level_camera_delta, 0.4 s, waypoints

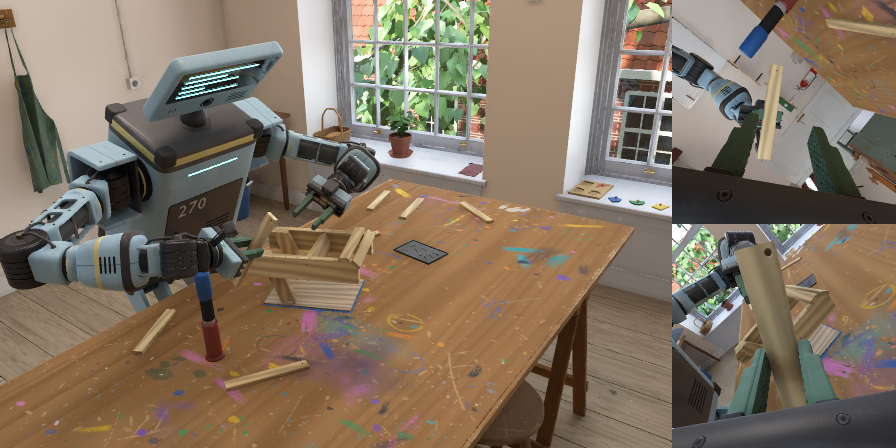R -215 566 1181, 55 30 78, 64 45 -62, 27. L -106 580 1361, -58 29 -76, 79 44 -43, 48. Base. Camera 868, -2 40 92, 100 6 0

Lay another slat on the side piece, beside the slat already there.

R550465564525505486490 L474495469481501521503
